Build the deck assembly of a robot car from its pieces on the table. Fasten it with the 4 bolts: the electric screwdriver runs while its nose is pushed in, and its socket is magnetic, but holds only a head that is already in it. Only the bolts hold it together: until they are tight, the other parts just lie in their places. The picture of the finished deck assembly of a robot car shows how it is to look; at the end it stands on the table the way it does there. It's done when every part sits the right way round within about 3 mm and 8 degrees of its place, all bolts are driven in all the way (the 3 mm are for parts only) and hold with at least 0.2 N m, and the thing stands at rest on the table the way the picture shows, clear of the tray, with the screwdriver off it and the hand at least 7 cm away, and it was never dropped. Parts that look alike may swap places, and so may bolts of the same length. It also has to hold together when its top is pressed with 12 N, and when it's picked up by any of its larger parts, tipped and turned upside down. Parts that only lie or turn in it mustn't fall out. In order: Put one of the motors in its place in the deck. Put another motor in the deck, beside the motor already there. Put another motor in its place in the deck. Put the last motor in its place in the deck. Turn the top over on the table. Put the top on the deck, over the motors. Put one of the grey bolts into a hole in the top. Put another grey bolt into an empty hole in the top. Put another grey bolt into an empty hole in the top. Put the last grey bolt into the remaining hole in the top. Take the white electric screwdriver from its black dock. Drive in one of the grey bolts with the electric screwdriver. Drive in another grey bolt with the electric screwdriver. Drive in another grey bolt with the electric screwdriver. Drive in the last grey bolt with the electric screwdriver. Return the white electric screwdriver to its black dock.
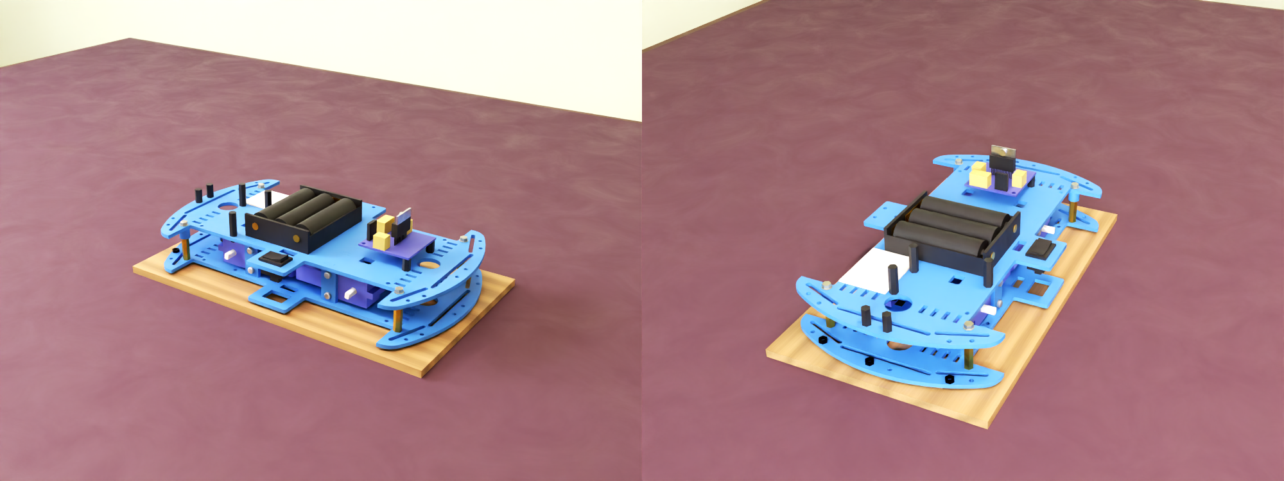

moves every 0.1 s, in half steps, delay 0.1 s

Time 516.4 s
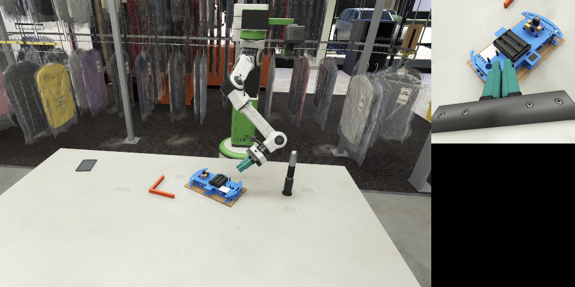C527 R533676517421555472465497594006e527592577

R493544489489498507500
R494528494493498508500e512544514
R496520499496498507500
R498512501e503526511
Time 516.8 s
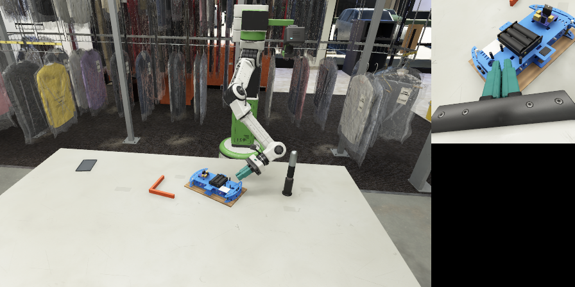C527 R532683515419549469464500593006e530602579

hold
hold
R500500500
hold
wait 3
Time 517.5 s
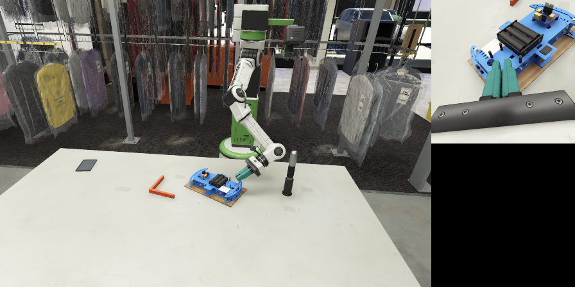C527 R532684515419549468464500593006e530603580

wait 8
R500502500501500498500
R501506498502500494500
R501508498
R500508500
R502508501
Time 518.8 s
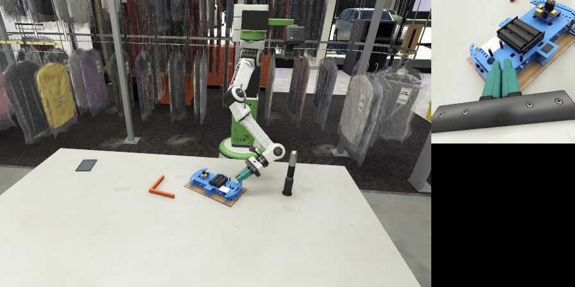C527 R532686515420551469464500593006e530604580

R500504500
R500502500
R500502500e497508503
Re496516507
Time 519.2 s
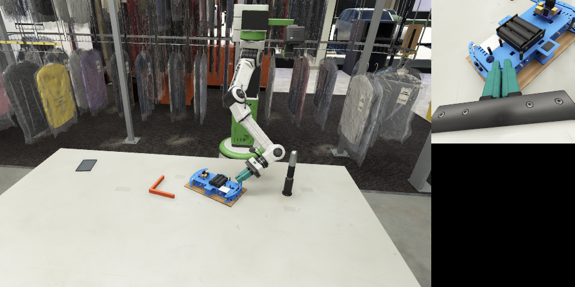C527 R532687515420551469464500593006e530605581

R498500499499500502500
R498500499498500506500e505514506
R499500502498500508500
R501500502496500511500
